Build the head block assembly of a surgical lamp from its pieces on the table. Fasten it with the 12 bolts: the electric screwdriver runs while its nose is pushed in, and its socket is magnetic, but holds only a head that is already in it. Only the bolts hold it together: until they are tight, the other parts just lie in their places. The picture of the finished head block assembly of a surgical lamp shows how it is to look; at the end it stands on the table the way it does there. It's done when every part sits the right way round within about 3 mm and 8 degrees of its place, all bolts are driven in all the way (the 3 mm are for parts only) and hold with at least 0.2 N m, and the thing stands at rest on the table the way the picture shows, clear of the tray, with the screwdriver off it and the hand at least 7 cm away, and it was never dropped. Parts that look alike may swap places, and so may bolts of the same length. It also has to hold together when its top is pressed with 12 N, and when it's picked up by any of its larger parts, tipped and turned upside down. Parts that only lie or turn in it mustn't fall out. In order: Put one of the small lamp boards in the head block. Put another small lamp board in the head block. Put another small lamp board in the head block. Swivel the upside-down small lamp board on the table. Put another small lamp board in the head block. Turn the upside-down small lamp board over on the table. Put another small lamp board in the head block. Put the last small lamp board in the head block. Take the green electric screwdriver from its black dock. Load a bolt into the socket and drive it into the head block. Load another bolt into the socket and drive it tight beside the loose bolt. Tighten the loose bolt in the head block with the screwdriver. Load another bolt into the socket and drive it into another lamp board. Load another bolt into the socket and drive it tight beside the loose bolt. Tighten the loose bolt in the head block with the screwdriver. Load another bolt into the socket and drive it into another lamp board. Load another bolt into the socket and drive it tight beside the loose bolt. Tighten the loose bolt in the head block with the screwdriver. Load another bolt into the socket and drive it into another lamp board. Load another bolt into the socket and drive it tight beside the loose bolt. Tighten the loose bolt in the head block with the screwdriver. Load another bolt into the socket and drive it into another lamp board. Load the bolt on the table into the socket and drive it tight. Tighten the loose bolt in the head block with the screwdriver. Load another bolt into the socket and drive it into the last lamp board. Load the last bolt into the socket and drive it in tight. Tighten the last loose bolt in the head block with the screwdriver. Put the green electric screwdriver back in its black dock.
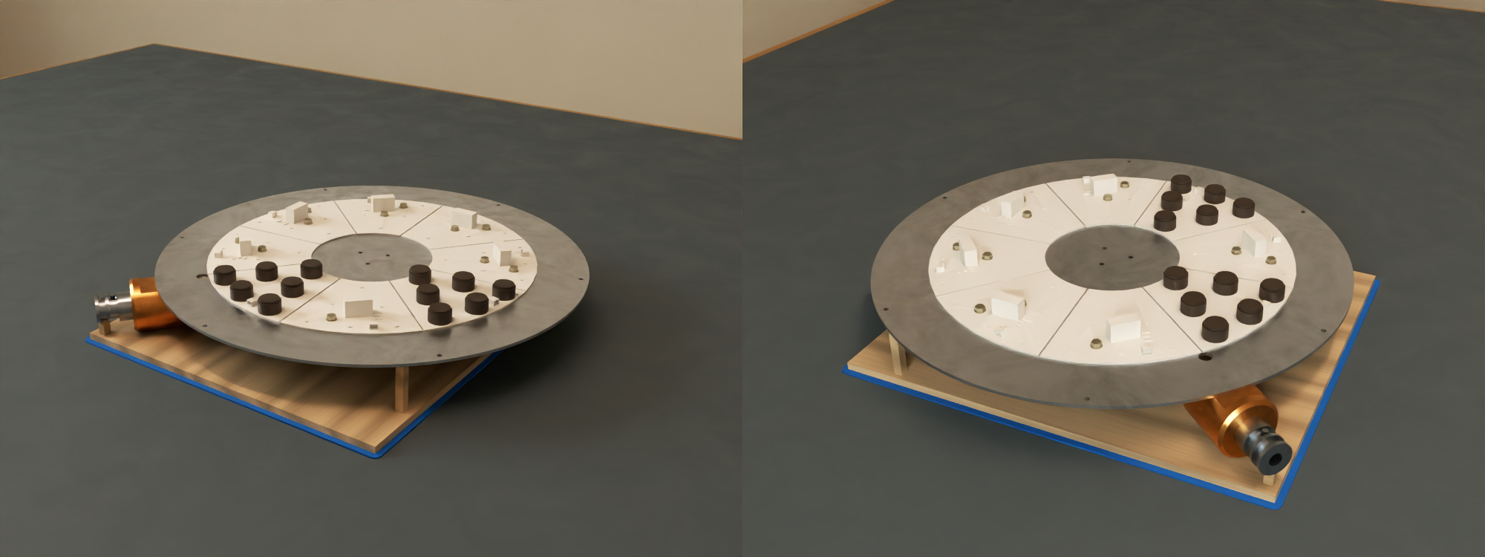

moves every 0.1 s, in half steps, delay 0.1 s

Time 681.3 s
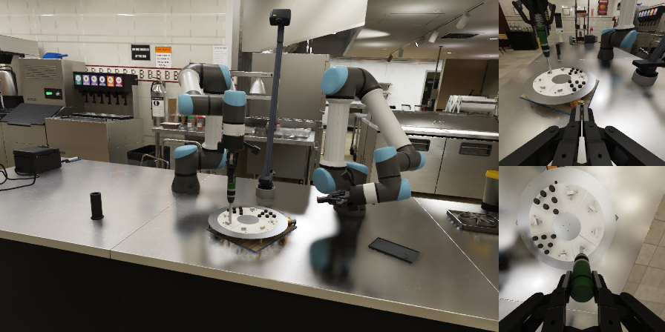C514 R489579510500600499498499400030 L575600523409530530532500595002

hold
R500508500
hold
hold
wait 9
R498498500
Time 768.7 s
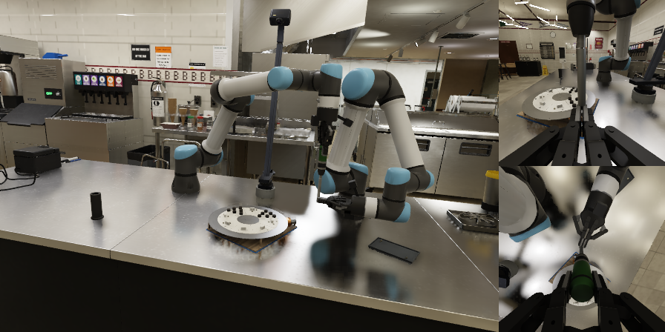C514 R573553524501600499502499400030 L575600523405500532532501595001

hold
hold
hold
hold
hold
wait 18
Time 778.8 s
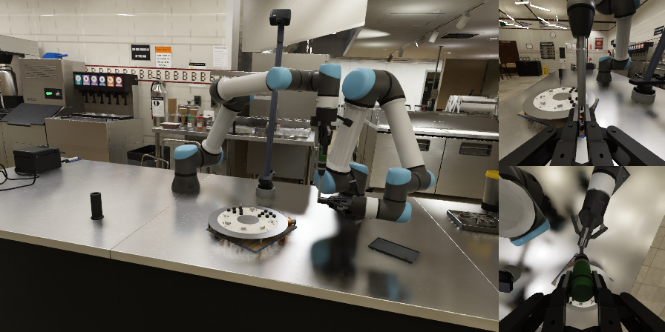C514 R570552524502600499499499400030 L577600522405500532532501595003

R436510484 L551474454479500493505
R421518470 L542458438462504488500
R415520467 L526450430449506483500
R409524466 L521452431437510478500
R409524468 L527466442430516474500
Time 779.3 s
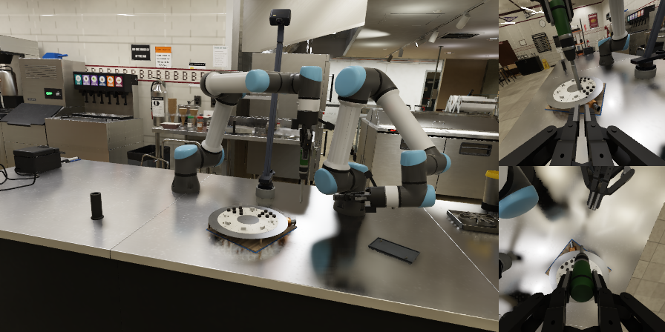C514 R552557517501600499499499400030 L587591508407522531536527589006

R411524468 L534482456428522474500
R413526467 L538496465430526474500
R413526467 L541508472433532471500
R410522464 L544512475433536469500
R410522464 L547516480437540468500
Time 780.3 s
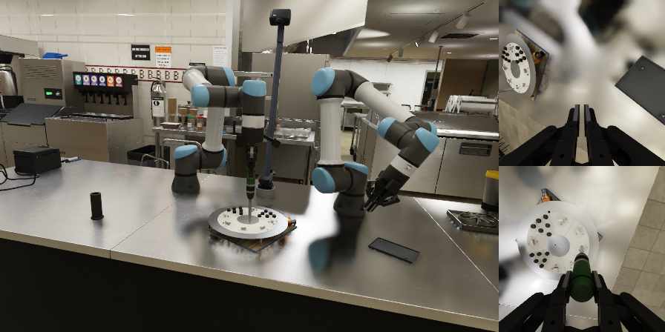C514 R503571498501600499499499400030 L613597494462592511588539475006

R472506490 L563562522466556460500
R483504494 L560574536474550461500
R490502498 L552578542481542467500
L545576539488534473500
L529566527492522480500
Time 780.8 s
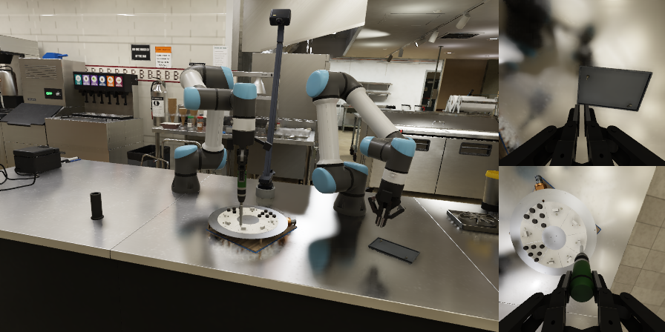C514 R498573497501600499499499400030 L628615502493600499574505433006

L513556515496510489500
L503538505
L502524502
L500514502498500498500
hold
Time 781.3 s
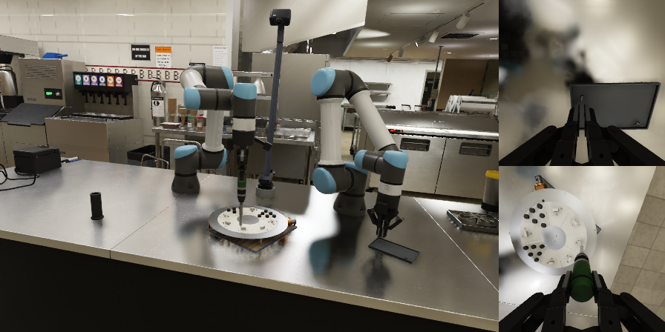C514 R498573497501600499499499400030 L630624504498600498571500430006

hold
hold
hold
hold
hold
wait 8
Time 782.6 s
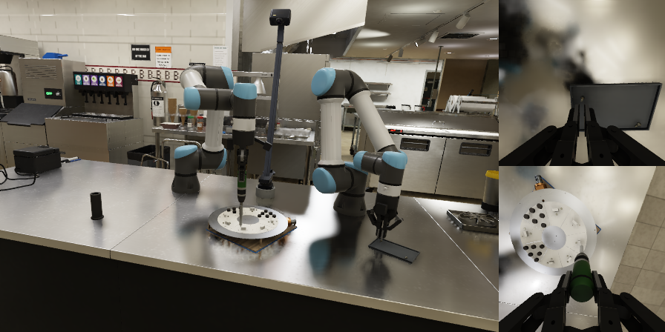C514 R498573497501600499499499400030 L630625504498600497571499430006

hold
hold
hold
hold
hold
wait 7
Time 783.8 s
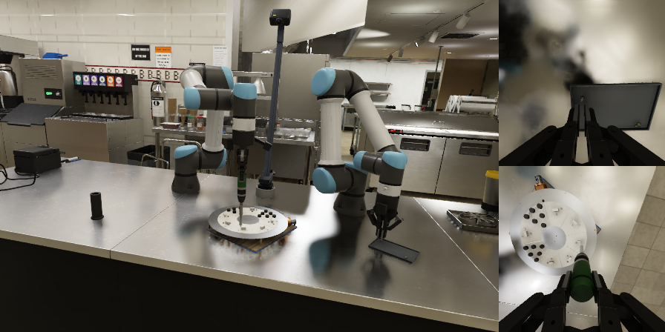C514 R498573497501600499499499400030 L630625504498600497571499430006

hold
hold
hold
hold
hold
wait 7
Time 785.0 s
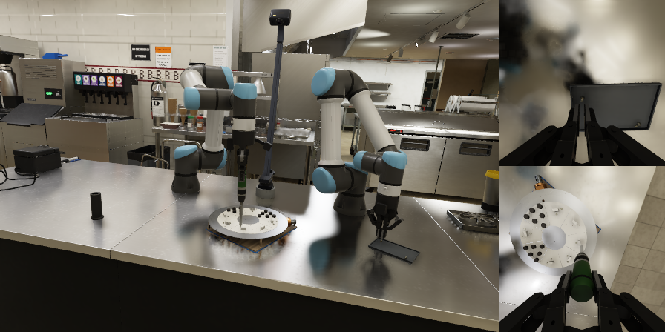C514 R498573497501600499499499400030 L630625504498600497571499430006

hold
hold
hold
hold
hold
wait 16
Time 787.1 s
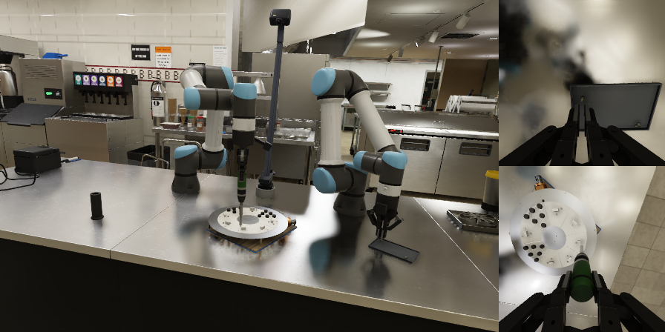C514 R498573497501600499499499400030 L630625504498600497571499430006

hold
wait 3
R500500500 L500502500
R494508501 L500510500500502500500
R489516502 L498518500500504500500
R491514502 L498520500
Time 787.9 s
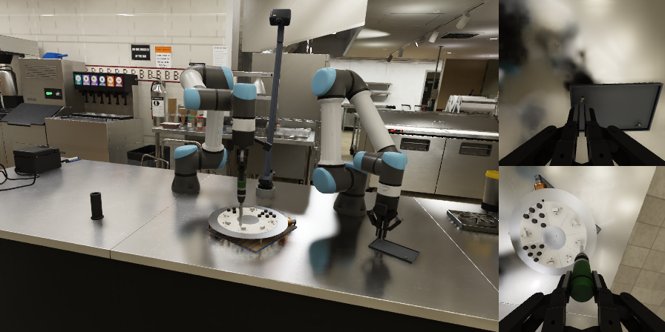C514 R497574497501600499499499400030 L630626504498600498571499429006

R495510503 L498516500
R498506502 L498512500
R498506500 L500508498
L500506500
hold
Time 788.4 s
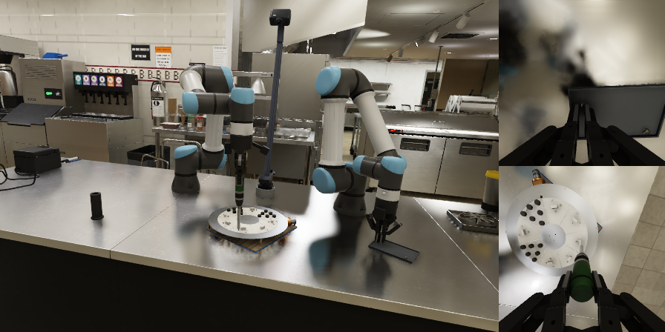C514 R497577497501600499499499400030 L630629504498600498570500429007

hold
hold
hold
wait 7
R500500500 L500504500500500500493
R500502500
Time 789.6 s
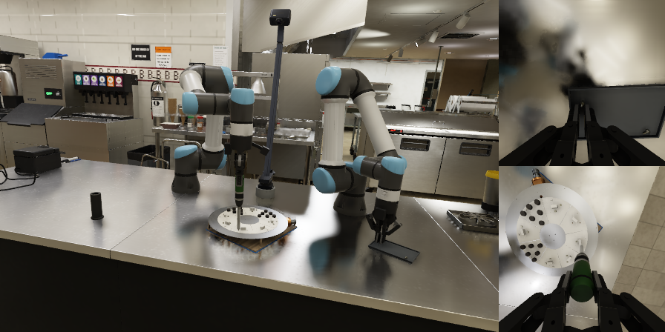C514 R496577497501600499499499400030 L629629504498600498570500429006

hold
R500502500
R498502500
hold
R498502498
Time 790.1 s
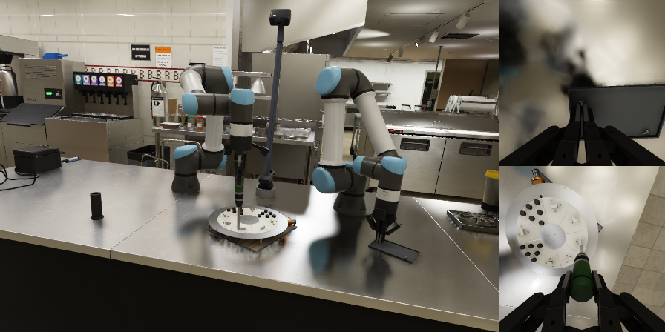C514 R496577497501600499499499400030 L630630504498600498570499429001

R502500498
R503500503
R503500505
R499500504
R496500499
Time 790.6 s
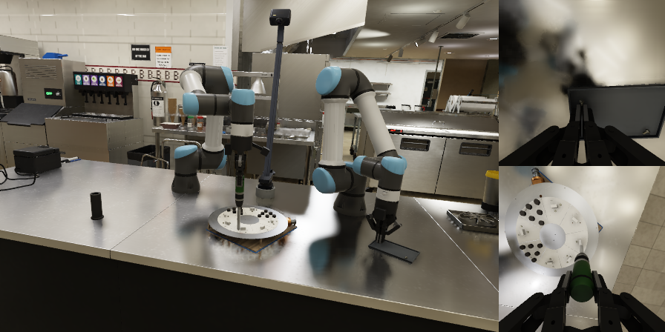C514 R497578498500600498499498400030 L630630504498600498570499429001

R497500497
R501500496
hold
R502498500
hold
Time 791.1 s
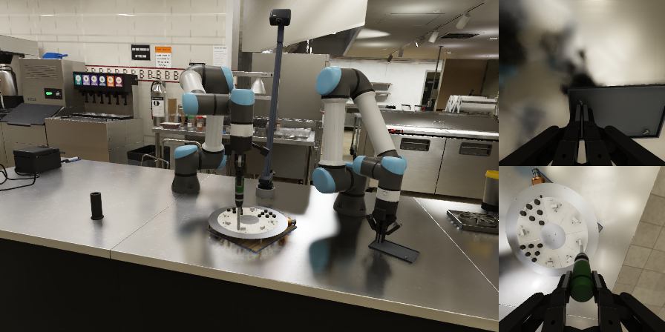C514 R497578497501600499499499400030 L630630504498600498570499429001

hold
R498500500
hold
hold
hold
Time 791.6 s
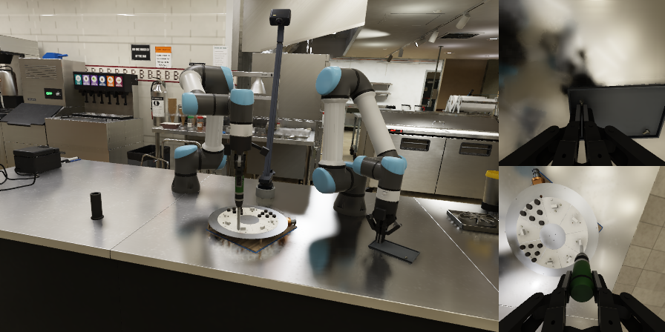C514 R496578497501600499499499400030 L630630504498600498570499429001

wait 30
L500504500500500500514
L500504500500500500503
L500502502
R500502500 L497490503
R500506500 L500472500
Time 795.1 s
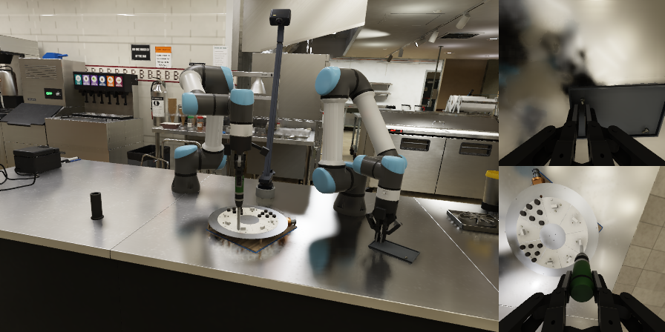C514 R496578497501600499499499400030 L629628504498600498570500429008

R500508500 L500440498
R498510500 L504420493
R500510500 L510434465500494500500
R500510498 L515464434502486500500
L519492412502482502500
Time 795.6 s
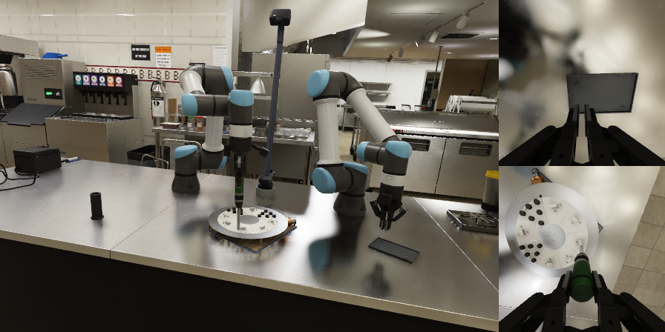C514 R496578497501600499499499400030 L631613496499600498573499432008

L523510405500480502500
L524526409500480500500
L522536421498484500500
L516540448498490500500
L507538477
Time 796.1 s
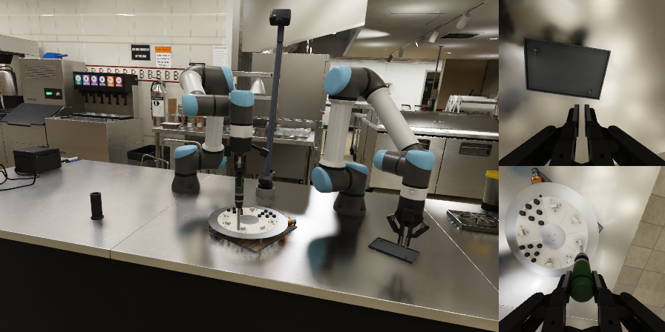C514 R496579497501600499499499400030 L637619476499600498583500444008

R500508500 L501528494
L500518500
L500508498
hold
hold
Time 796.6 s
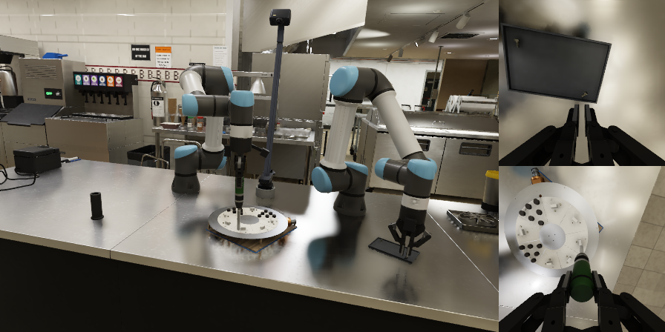C514 R496579497501600499499499400030 L637625474499600497583499444008

hold
hold
hold
hold
R500508502
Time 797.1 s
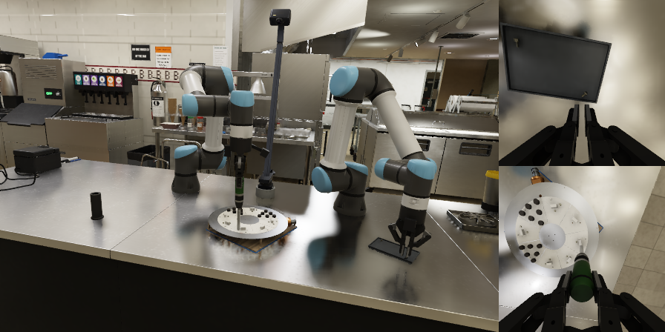C514 R496579497501600499499499400030 L637625474499600497583499444008

hold
hold
hold
hold
hold
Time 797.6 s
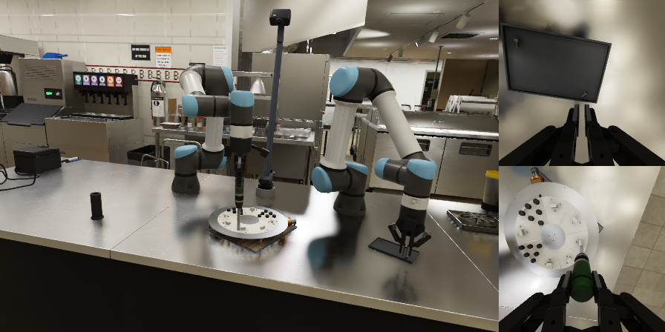C514 R496579497501600499499499400030 L637625474499600497583499444008

hold
hold
R500508500
hold
hold
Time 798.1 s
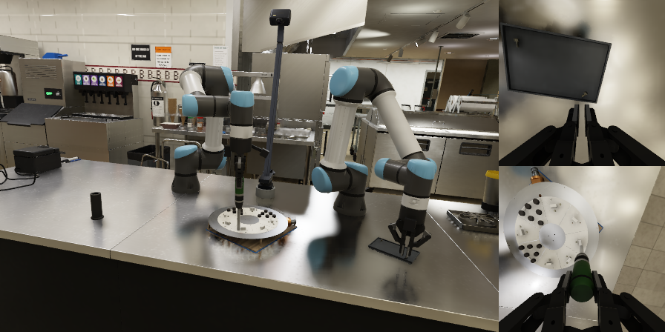C514 R497579497501600499499499400030 L637625474499600497583499444008

hold
hold
hold
R498508500
hold
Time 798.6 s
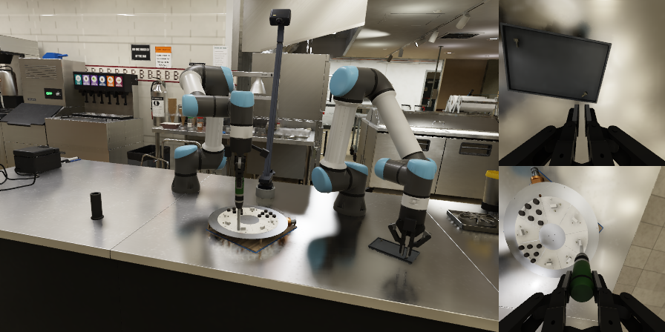C514 R497579497501600499499499400030 L637625474499600497583499444008

hold
hold
hold
hold
hold
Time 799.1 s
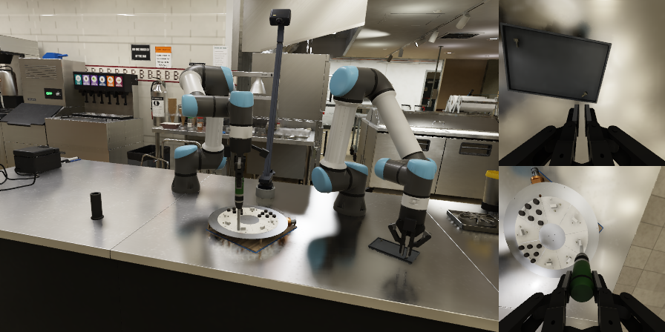C514 R496579497501600499499499400030 L637625474499600497583499444008

hold
hold
hold
hold
hold
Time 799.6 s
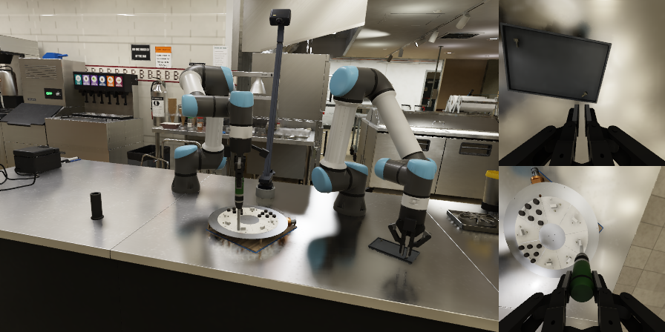C514 R496579497501600499499499400030 L637625474499600497583499444008

hold
hold
hold
hold
hold
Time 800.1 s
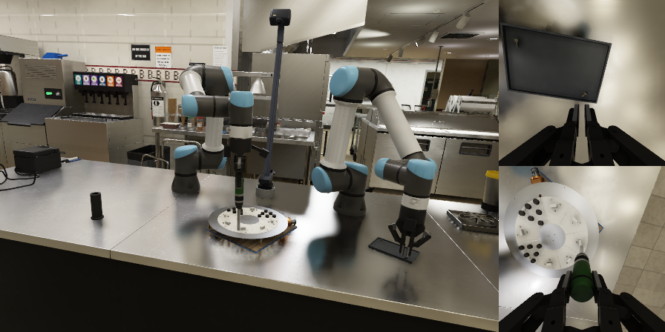C514 R496579497501600499499499400030 L637625474499600497583499444008

hold
hold
hold
hold
hold
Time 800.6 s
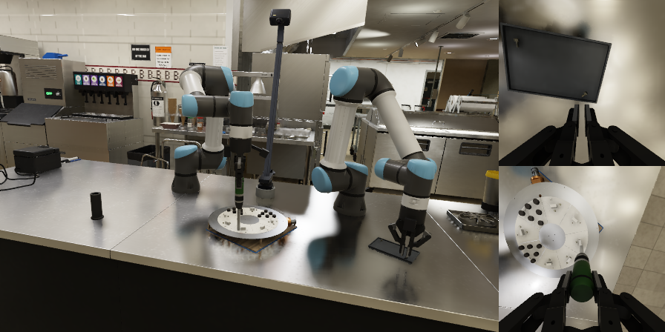C514 R496579497501600499499499400030 L637625474499600497583499444008

hold
hold
R500502500 L500504500500494500500
R500488500 L500514500500480500500
R503476503 L500520502500474500500
